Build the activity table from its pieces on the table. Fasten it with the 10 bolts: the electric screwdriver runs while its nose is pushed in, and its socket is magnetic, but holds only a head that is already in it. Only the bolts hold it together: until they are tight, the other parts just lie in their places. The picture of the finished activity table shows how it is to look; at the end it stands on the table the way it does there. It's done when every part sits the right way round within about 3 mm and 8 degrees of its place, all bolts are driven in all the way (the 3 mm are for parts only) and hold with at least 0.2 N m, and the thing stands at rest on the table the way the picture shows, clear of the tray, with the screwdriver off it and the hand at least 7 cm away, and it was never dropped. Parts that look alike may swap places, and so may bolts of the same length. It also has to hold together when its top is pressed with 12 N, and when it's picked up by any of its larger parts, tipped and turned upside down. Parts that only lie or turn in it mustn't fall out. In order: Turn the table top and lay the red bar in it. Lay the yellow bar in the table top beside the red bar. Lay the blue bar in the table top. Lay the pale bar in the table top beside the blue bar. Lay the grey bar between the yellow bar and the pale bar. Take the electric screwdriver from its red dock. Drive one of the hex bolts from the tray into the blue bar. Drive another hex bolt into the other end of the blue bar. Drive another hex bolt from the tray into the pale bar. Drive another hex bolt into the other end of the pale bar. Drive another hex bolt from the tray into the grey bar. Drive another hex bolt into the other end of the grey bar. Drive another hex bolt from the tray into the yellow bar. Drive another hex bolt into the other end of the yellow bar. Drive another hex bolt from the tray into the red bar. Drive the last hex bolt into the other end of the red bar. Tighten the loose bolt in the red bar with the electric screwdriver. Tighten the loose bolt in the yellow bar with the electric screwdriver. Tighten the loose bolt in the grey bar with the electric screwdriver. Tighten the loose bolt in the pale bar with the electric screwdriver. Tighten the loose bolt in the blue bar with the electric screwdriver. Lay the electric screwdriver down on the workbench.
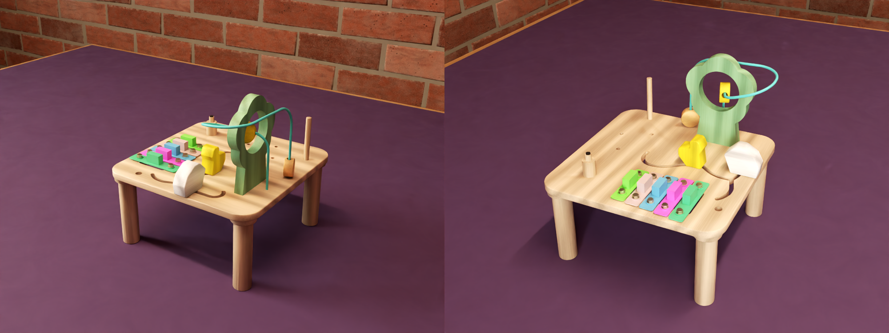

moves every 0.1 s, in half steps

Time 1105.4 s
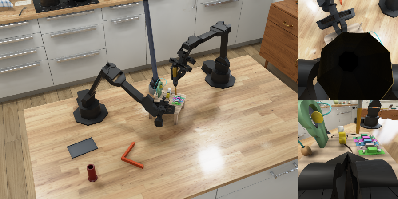C539 R523802617534540586593499464000 L534770629469591472436502577027

L527448490
L530452489
L536460488
L538462486
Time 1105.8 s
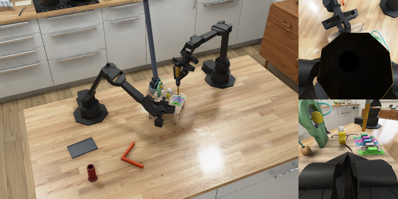C539 R523802617534540586593499464000 L538768627468590471436502577027

L537462484
L534462487
L527462490
L517464494
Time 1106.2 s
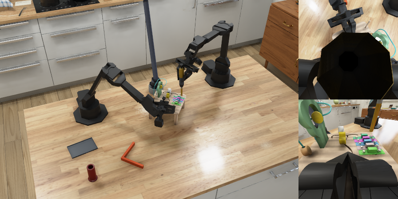C539 R523802617534540586593499464000 L542768625468590471436502577027

L512466498
L508468498
L506468499
L504468499
